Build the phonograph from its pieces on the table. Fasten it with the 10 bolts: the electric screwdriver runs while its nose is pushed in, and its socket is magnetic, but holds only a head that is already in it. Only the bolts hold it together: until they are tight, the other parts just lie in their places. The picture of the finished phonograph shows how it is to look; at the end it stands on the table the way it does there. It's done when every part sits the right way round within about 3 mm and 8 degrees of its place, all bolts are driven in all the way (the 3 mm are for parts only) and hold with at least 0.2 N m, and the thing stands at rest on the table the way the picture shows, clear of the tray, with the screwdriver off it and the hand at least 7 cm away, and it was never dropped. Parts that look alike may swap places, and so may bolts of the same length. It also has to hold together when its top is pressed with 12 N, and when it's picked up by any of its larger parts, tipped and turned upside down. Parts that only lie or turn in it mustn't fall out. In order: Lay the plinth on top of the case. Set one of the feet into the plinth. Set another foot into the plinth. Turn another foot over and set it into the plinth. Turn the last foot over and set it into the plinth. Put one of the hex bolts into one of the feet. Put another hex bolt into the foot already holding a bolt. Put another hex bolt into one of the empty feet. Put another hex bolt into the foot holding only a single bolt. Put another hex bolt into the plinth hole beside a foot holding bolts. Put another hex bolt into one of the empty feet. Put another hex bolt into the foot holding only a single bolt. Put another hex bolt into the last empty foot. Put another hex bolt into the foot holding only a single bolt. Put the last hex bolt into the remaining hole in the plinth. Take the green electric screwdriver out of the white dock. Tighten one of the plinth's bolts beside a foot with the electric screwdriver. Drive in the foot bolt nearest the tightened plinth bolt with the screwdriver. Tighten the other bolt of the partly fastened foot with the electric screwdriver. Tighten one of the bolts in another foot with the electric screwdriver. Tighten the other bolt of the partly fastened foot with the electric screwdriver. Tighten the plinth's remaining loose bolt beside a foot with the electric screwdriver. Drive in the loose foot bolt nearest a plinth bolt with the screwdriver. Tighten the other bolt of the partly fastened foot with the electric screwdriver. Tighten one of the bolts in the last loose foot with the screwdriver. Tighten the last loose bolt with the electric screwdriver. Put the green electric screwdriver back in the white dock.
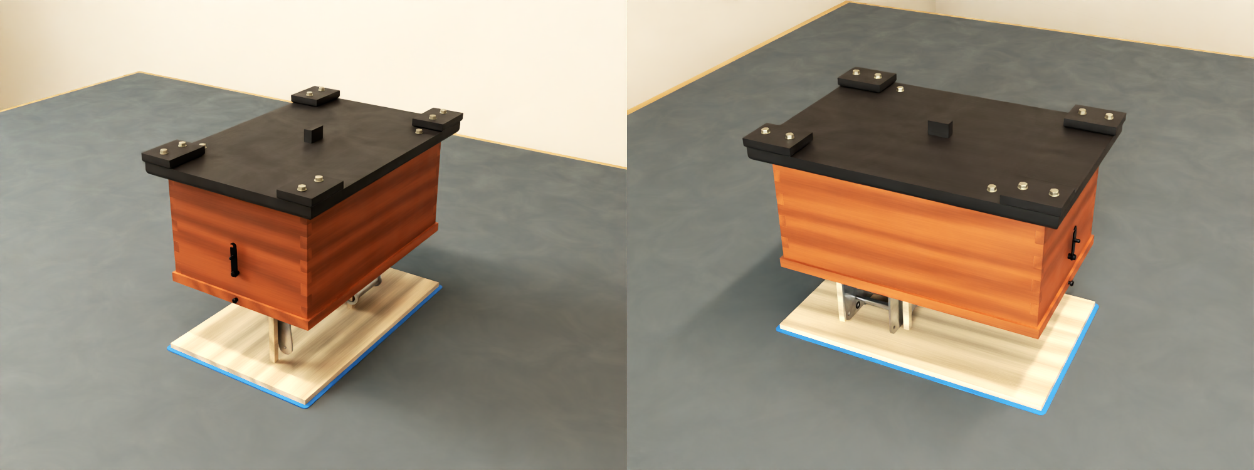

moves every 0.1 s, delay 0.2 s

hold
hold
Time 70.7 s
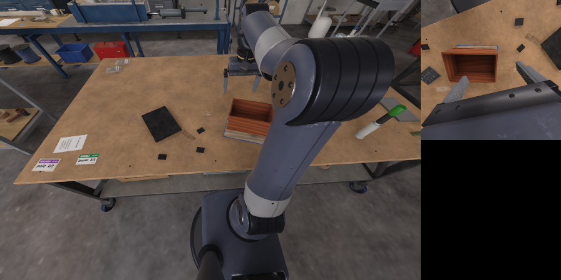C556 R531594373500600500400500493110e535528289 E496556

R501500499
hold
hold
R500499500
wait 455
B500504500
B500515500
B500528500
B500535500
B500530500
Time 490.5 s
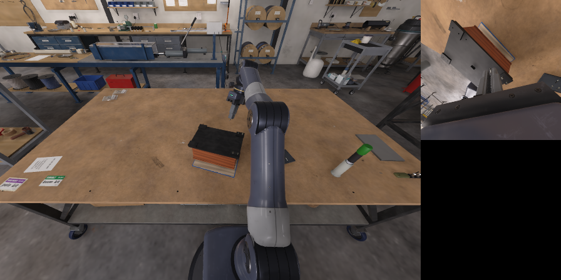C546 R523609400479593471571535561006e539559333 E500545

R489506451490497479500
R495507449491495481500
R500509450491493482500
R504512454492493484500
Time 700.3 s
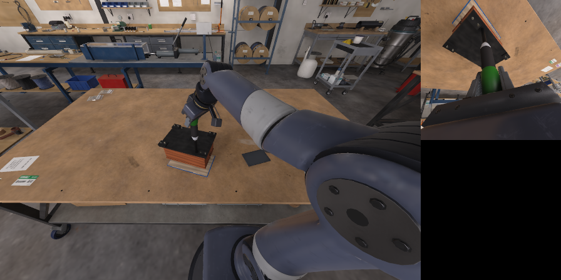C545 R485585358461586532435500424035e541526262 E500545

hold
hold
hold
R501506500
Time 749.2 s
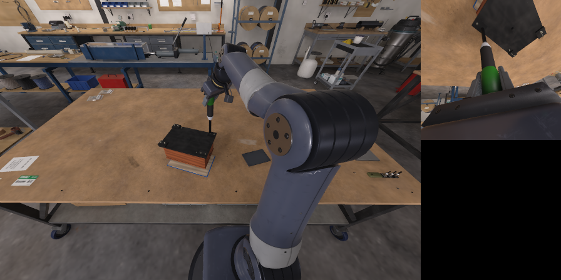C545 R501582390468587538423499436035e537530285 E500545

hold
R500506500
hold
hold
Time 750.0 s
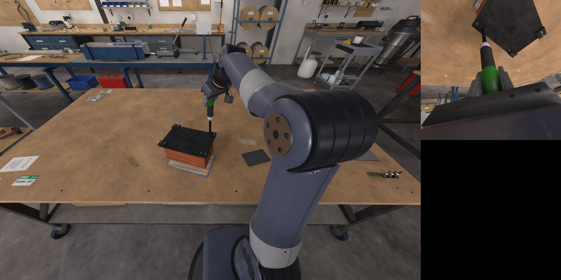C545 R501583390467587538423499436035e537530285 E500545

hold
hold
hold
R501506500
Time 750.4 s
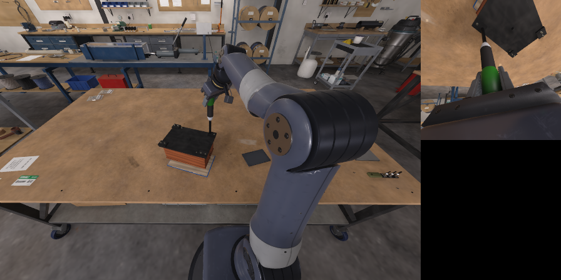C545 R501583390468587538423499436035e537530285 E500545

hold
R500506500
R500506500
hold
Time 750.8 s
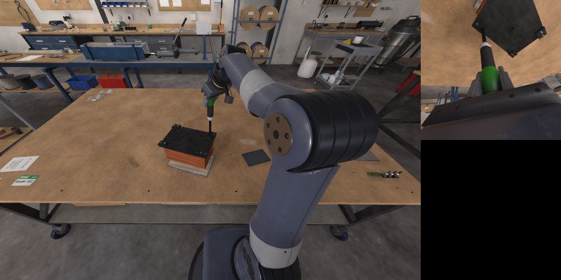C545 R501583390467587538423499436035e537530285 E500545

hold
R501507500
hold
R500506500
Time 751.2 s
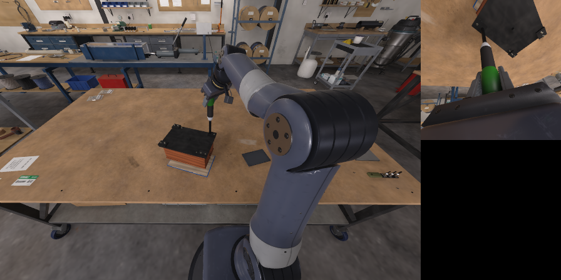C545 R501583390468587538423499436035e537530285 E500545

R500506500
hold
hold
R501506500
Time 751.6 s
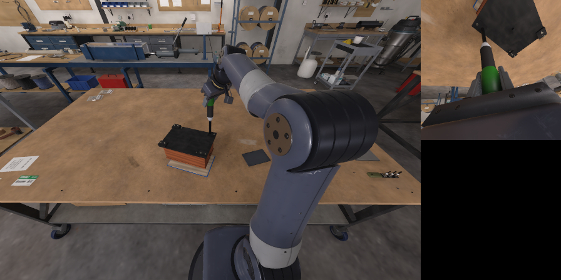C545 R501583390468587538423499436035e537530285 E500545

hold
R500506500
R500507500
hold
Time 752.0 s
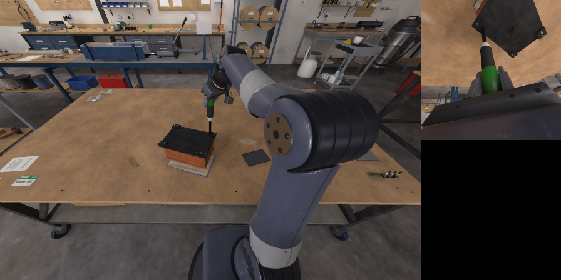C545 R501583390467587538423499436035e537530285 E500545

hold
R500506500
hold
hold
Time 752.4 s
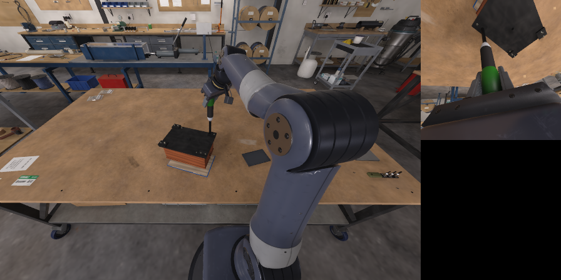C545 R501583390468587538423500436035e537530285 E500545

hold
hold
R501507500
hold
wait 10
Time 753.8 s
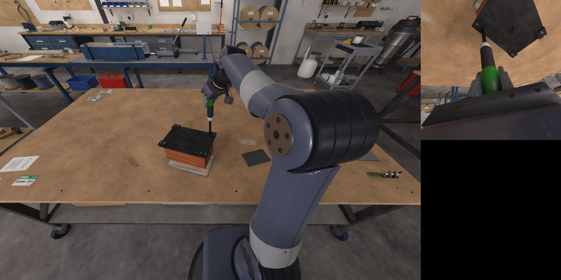C545 R501583390467587538423499436035e537530285 E500545

hold
R500504501
R500501501
R500496500
R500490500
R495487502500498500500
R488484503501496501500
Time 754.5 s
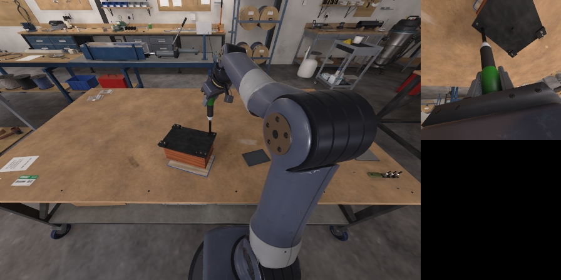C545 R501582390468587537423499436035e537530285 E500545

R477488506501494501500
R468491509500492500500
R460493513500490500500
R455495514500489500500
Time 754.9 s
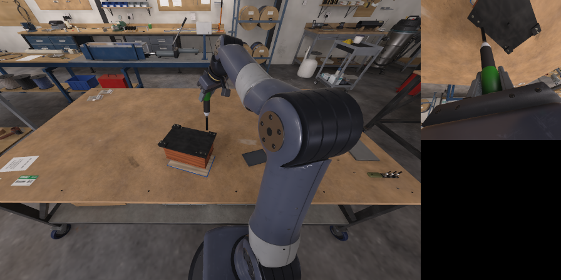C545 R495577392465587536427499431035e535531288 E500545

R453497514500488500500
R455498512501489501500
R462500509501490501500
R471502506500492501500
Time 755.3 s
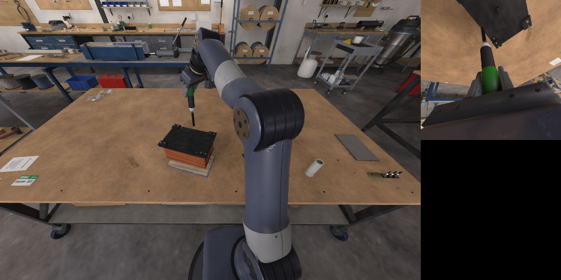C545 R476575398461587529439499420035e527538302 E500545

R481503503500495501500
R490502501501498500500
R496499499501499500500
hold
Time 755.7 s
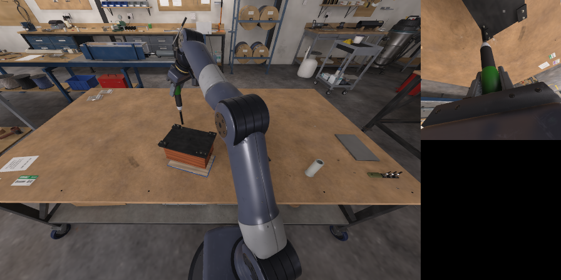C545 R463577401457587524449499414035e520546311 E500545

hold
hold
hold
hold
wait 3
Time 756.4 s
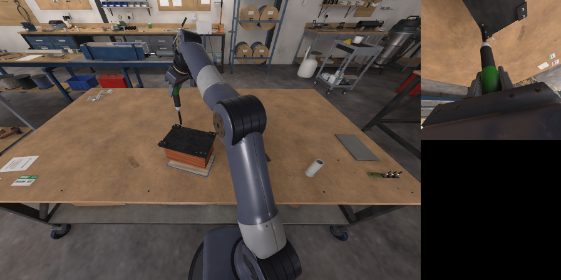C545 R461577401457587525450500413035e519546311 E500545

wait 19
R501500498
R501503496
R501506496
R501506497
R502506498
R502505499
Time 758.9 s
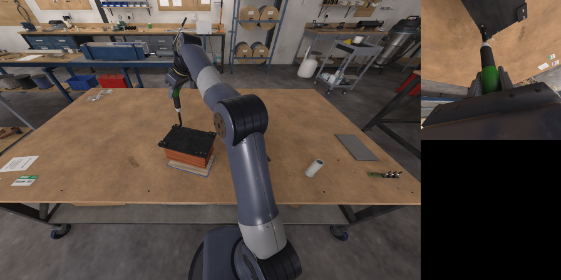C545 R461579401457587525450500413035e520545310 E500545

R502505499
R501505499
R501505498
R501506498
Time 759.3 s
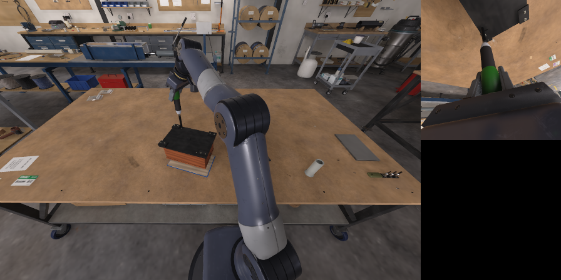C545 R461583401457587525450500413035e520545309 E500545

hold
R501504499
R501505500
hold
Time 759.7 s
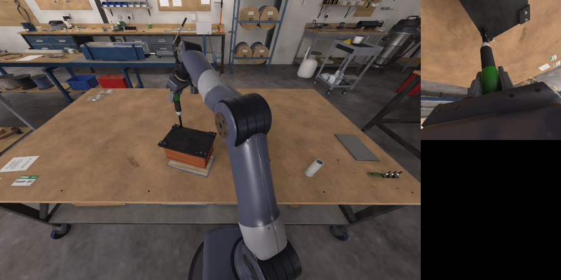C545 R461583401456586526450500413035e520544309 E500545

R501505499
R500506499
hold
hold
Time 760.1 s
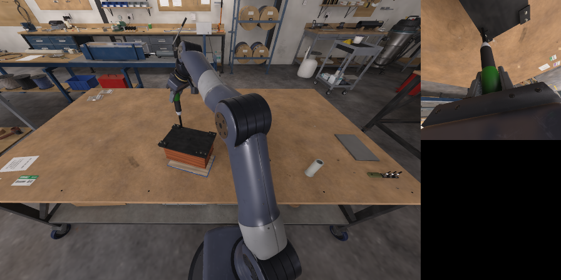C545 R461584401456586525450500413035e520544309 E500545

hold
hold
hold
hold
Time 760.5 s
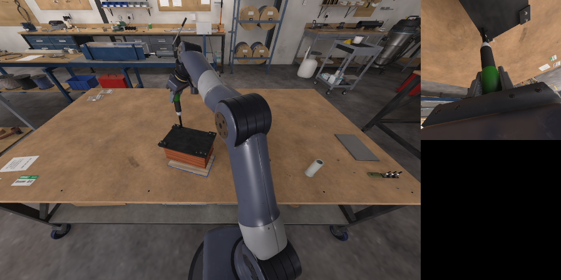C545 R461584401456586525450500413035e520544309 E500545

hold
hold
hold
hold
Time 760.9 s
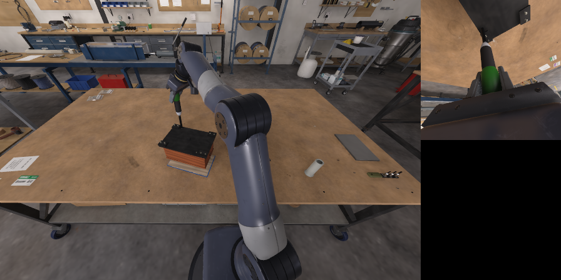C545 R461584401456586525450500413035e520544309 E500545

hold
R501505499
hold
R501505499
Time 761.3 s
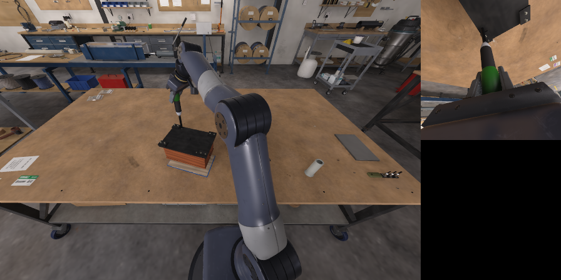C545 R461584401456586525450500413035e520544309 E500545

R501506500
hold
hold
R500506499
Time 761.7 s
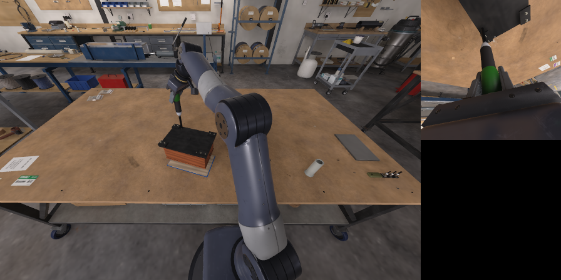C545 R461584401456586525450500413035e520544309 E500545

hold
hold
R501506500
hold
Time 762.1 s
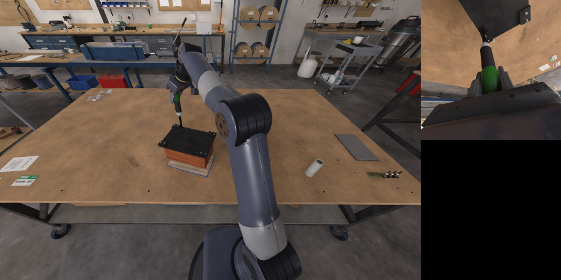C545 R461584401456586525450500413035e520544309 E500545

R501507499
R500506499
hold
R500506500
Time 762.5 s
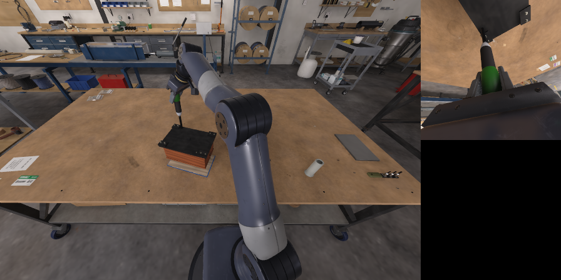C545 R461585401456586525450500413035e520544309 E500545

hold
hold
R501506499
hold
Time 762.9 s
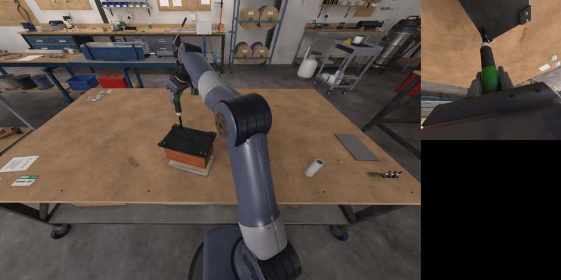C545 R461585401456586525450500413035e520544309 E500545

hold
R500507500
hold
hold
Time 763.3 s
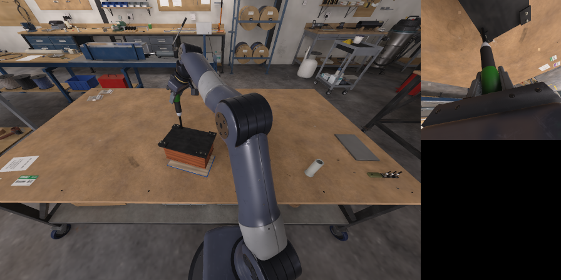C545 R461585401456586526450500413035e520544309 E500545

hold
hold
hold
hold
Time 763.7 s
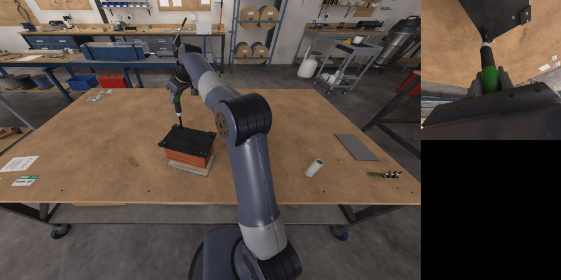C545 R461585401456586525450500413035e520544309 E500545

hold
hold
hold
hold
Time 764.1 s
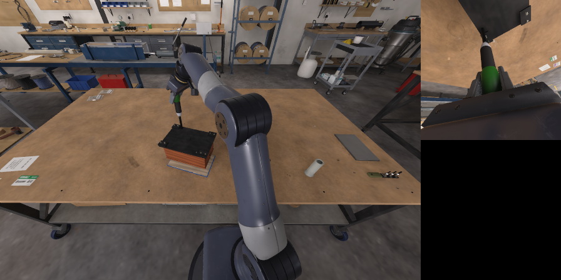C545 R461585401456586525450500413035e520544309 E500545

hold
hold
hold
hold
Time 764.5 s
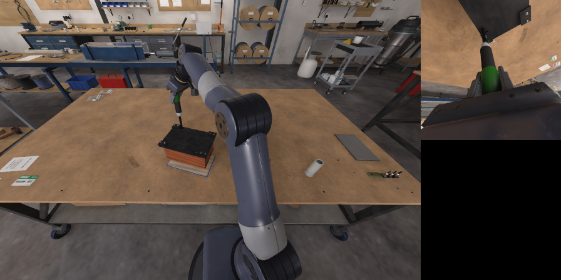C545 R461585401456586525450500413035e520544309 E500545

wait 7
R501505499
R501501499
R501496500
R501490500
R499484500
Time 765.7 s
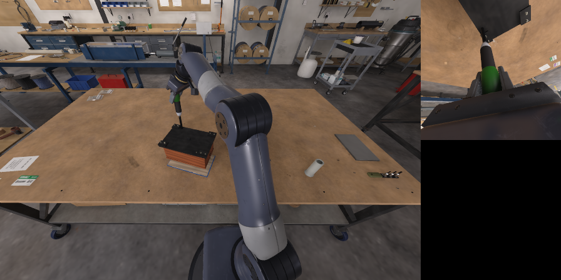C545 R461584401456586525450500413035e520544309 E500545

R497478500
R494482502
R491486504499500500500
R491490503
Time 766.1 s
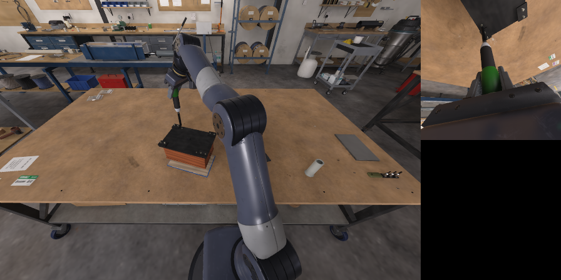C545 R460578401457587525450499413035e519546311 E500545

R493493502
R497495500
hold
R501498499
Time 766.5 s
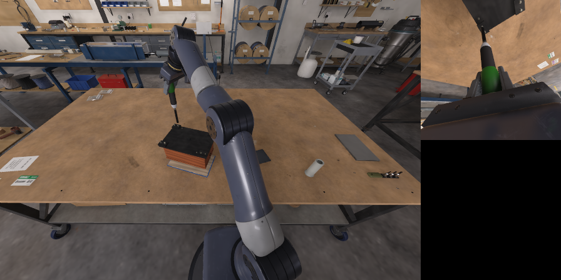C545 R456575403457587524450499413035e515552317 E500545

hold
hold
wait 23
R501502499
R500506500
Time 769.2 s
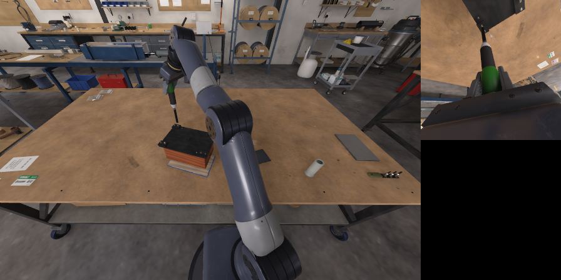C545 R456575403457587524450499413035e515553317 E500545

R500508500
R501508499
R502506498
R502505498
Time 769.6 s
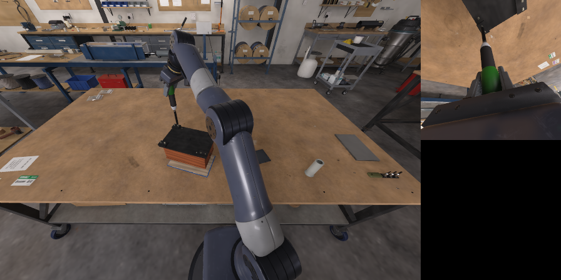C545 R455578404457587524450499413035e515552316 E500545

R502504498
R501505499
R501504499
R501505499
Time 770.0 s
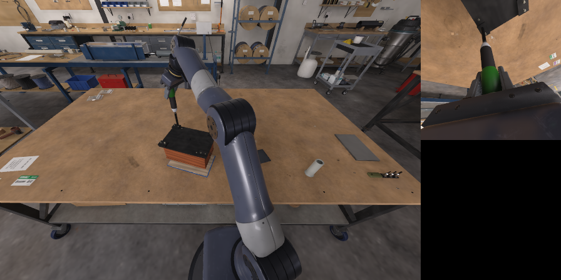C545 R456581403457587524450499413035e516550315 E500545

R501505499
hold
R500505500
hold
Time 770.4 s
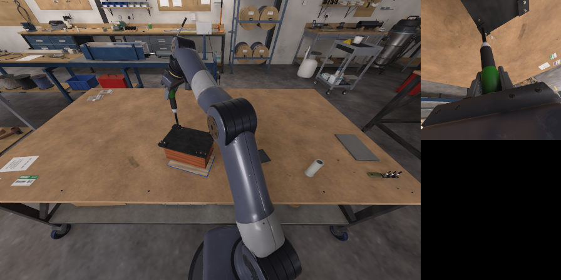C545 R456581403457587524450499413035e516550315 E500545

R500505500
R500506500
hold
hold
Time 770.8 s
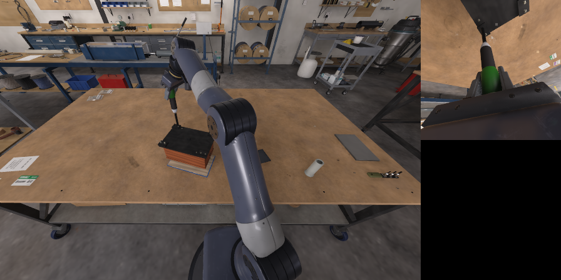C545 R455582403457587524450499413035e516550315 E500545

hold
hold
hold
hold
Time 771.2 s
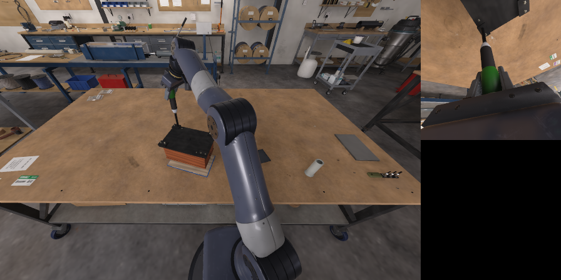C545 R455582403457587524450499413035e516550315 E500545

hold
hold
hold
hold
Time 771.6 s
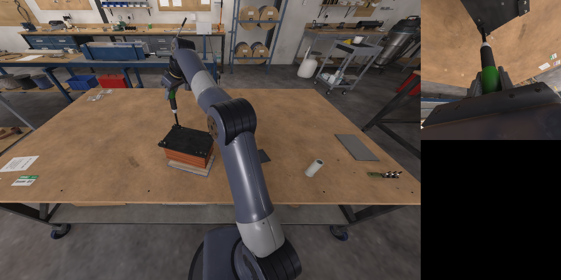C545 R455582403457587524450499413035e516550315 E500545

hold
R501505500
hold
R500505500
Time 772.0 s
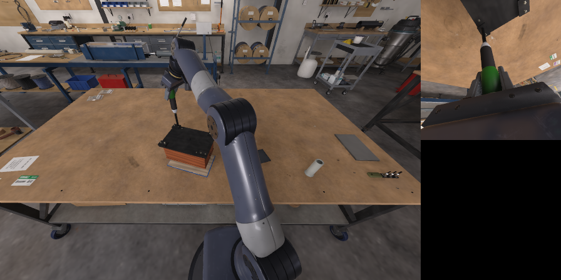C545 R455582403457587524450499413035e516550315 E500545

R500506499
hold
hold
R500506500
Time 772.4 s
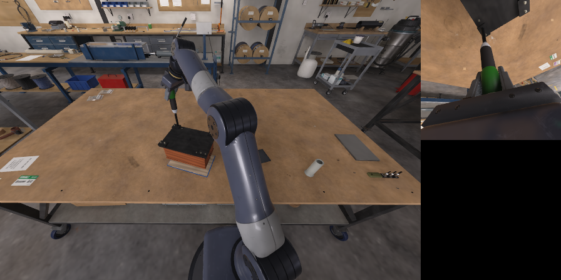C545 R455582403457587524450499413035e516550314 E500545

hold
hold
R500506500
hold
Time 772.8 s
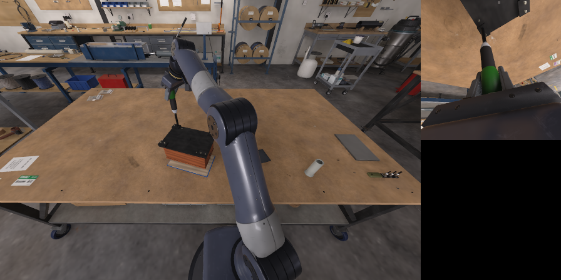C545 R455583403457587524450499413035e516550314 E500545

R500506500
hold
R501507500
hold
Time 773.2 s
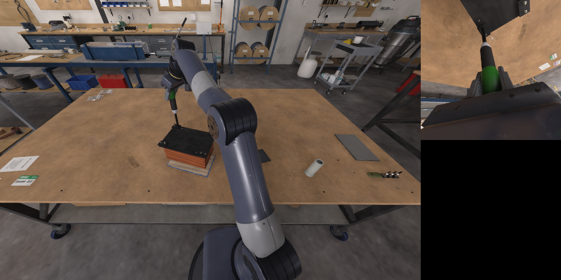C545 R455583403457587524450499413035e516550314 E500545

R500506500
hold
R500506500
hold
